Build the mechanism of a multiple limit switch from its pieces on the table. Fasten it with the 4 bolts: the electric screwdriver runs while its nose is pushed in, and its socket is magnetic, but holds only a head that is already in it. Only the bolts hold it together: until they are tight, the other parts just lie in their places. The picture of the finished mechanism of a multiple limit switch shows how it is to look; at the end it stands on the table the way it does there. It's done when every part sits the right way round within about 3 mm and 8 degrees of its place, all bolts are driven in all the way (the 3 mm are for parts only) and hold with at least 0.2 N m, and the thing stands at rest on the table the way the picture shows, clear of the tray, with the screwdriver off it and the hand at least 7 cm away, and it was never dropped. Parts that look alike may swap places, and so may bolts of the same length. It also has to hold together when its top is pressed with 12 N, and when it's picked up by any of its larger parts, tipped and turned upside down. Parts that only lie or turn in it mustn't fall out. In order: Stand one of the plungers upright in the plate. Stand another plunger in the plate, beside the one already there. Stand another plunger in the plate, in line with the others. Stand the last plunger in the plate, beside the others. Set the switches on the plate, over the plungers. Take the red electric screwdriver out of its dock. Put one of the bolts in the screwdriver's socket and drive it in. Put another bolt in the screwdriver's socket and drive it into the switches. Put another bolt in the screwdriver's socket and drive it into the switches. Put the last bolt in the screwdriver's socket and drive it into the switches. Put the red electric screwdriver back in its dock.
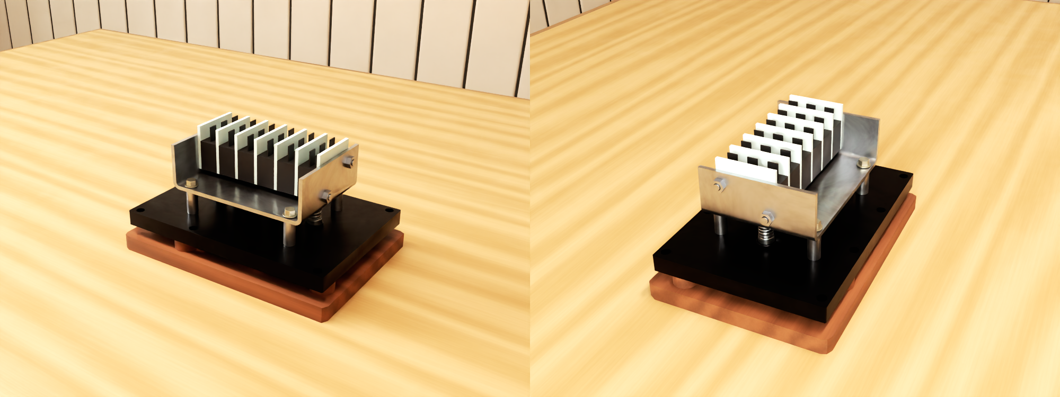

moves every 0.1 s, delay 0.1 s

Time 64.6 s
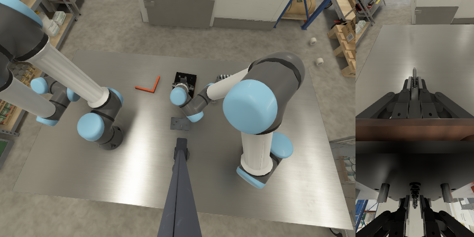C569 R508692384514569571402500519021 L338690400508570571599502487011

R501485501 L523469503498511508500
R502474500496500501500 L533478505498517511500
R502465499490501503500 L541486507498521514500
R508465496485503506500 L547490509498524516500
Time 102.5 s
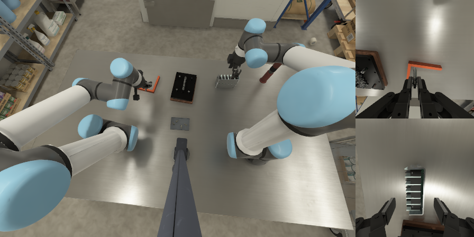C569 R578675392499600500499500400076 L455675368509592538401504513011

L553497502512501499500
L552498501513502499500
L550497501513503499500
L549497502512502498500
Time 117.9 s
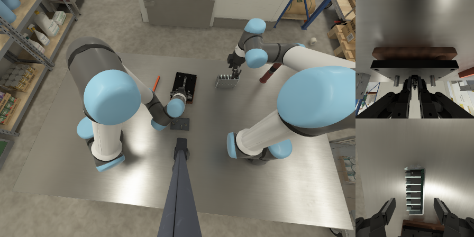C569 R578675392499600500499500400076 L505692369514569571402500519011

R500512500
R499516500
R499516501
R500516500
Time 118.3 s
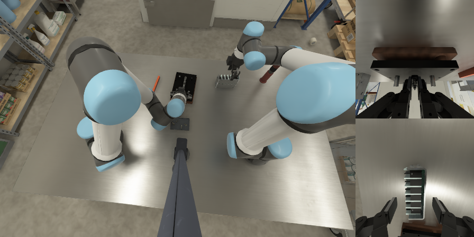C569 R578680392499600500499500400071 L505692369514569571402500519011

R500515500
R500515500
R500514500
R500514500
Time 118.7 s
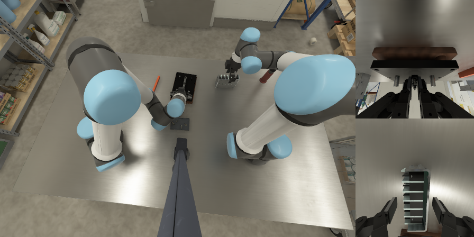C569 R578686393499600500499500400071 L505692369514569571402500519011

R500512500
R500507500
R500503500500500500460
R500500500500500500460
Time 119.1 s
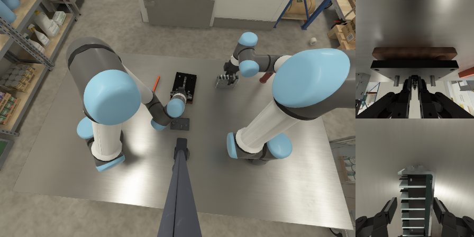C569 R578691393499600500499500400071 L505692369514569571402500519011

R500500500500500500460
R500501500500500500490
R500500500500500500490
R500500500500500500490
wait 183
R500497500 L500502500500500500514
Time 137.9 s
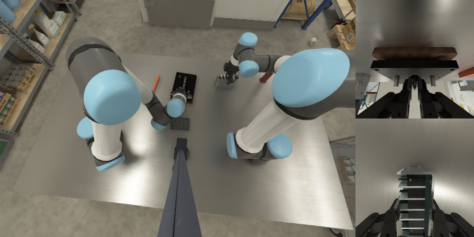C569 R578691392499600500499500400048 L505692369514569571402500519011

R500489500 L500502500500500500510
R500479500
R500467501
R499462500499501499500 L500496500
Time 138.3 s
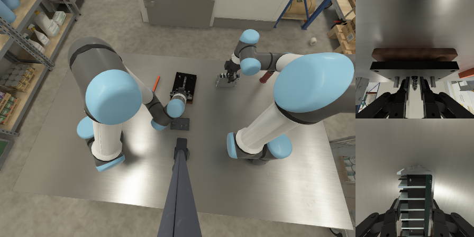C569 R578683392499600500499500400048 L505692369514569571402500519021

R498464500497502498500 L500487500
R496471500494504496500 L500476500497500500500
R493478500492506494500 L501465500493500501500
R491485500490508492500 L500461499489500500500
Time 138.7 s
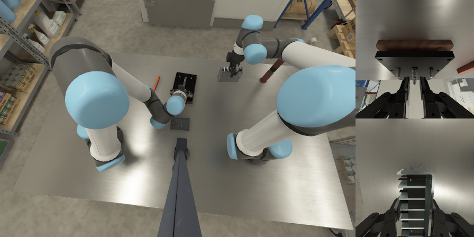C569 R576671392505600492493493401048 L505683369513572568402500519021

R490488501488509491500 L499464498489498495500
R490490501487509491500 L499471498490497491500
R490491500487509491500 L500476500492496487500
R489491500487509490500 L500477501494496484500
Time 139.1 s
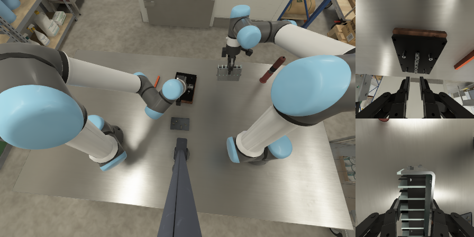C569 R572667392516595474477477405048 L505670369520579558402515514021

R488491500487510490500 L500478502495496483500
R489492500487510491500 L500479502495495484500
R490492500487510491500 L501478502494495484500
R490492500486509490500 L501477502494495483506
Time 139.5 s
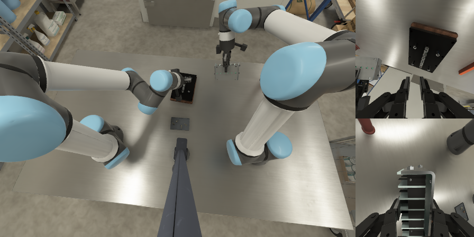C569 R567664392524586454460465415048 L505660369536576554408539505021

R491492500486509490500 L500477502495495483500
R491493499486510491500 L500478502495496484500
R489492500486510490500 L500478501495496484500
R489492500487510490500 L500478501495495484500
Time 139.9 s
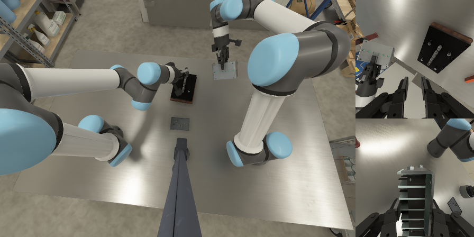C569 R563660391527571435443457430048 L505651370550570551420560495027

R489492500487510490500 L499477502494495483500
R490492500486509491500 L500479502494496484500
R490492501486510491500 L500478503495496484500
R490493501486510490500 L500478503495495484500
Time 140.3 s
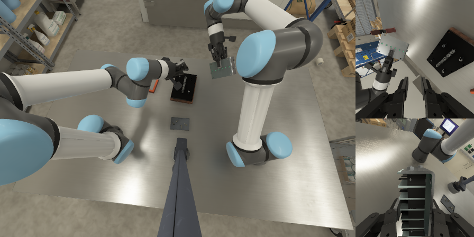C569 R559657391526554420428455447048 L505641371562560550438577484027

R489492501486510490500 L500477503495495483500
R489492501486509491500 L500478502495496483500
R489491501487510491500 L500479501495496484500
R488491501486510490500 L500478502495495484500
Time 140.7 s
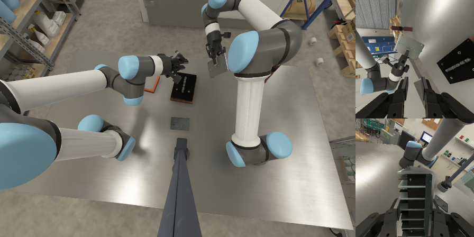C569 R554654392519534408415458467048 L505631372572548550460588473027

R488491500487509491500 L500478502495495484500
R488493500487509491500 L500478502495495483500
R489492500486510490500 L500477502495495483500
R489492500486510491500 L502480504495496484500
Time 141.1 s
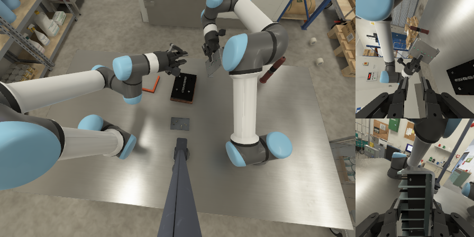C569 R548650392509513401406467487048 L505621373578534553485592464027

R489491500487510491500 L507485506496497487500
R489491500487510490500 L512492509497497490500
R489491500486510491500 L517496512499498493500
R489492501486510491500 L518500513
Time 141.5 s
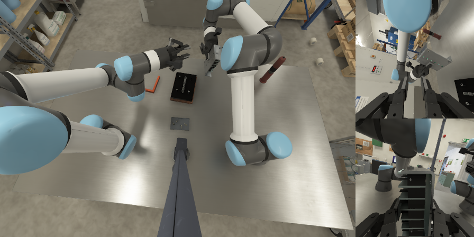C569 R543647392495494400402480506048 L510617376580524555501591459027

R489492501487509491500 L514503510
R489492501487510490500 L510504508
R488492500487510491500 L505502504500500499500
R488492500488509491500
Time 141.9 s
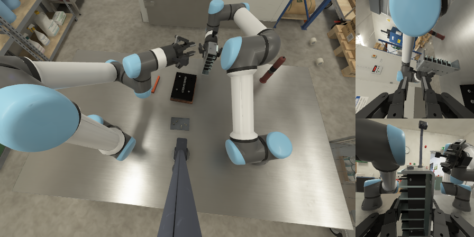C569 R537644393477475406403499524048 L514618380580523555502591459027

R489492501489508492500 L500500499
R492493501490508493500
R493494501491507494500 L500500500
R494495500493505495500
